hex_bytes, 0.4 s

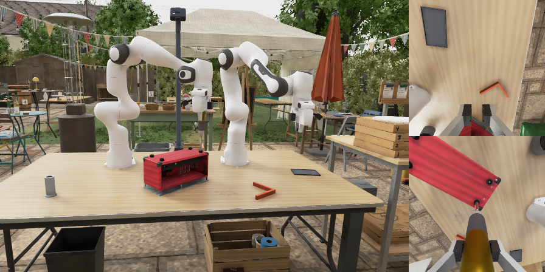R -9 184 1410, -2 100 1, 28 0 96, 34. L 480 232 1392, 0 100 0, 5 0 -100, 14. Camera 1281, 0 19 98, 100 -2 0

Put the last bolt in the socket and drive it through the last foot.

7FE7FA82B800800800B42800800800800800800D34
